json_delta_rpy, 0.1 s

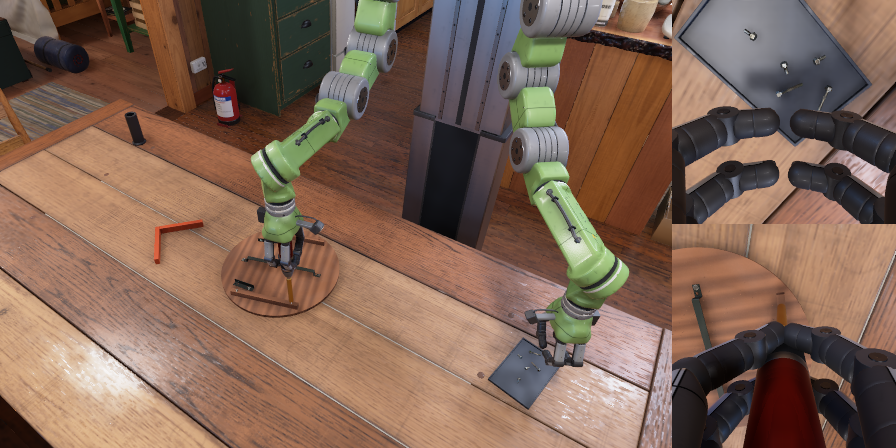R 568 -116 934, 1 2 -100, 97 25 2, 0, tips 20 -5 145, 18 6 145, -18 8 145, -18 -11 146. L 392 441 831, 0 -1 -100, -83 -55 0, 5, tips 18 11 131, 18 -11 131, -18 -10 131, -18 11 130. Base. Camera 1107 384 1710, -61 -42 -68, -56 83 0

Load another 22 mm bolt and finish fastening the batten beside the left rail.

{"right": {"position": {"x": 0.2, "y": 0.2, "z": -0.9}}}
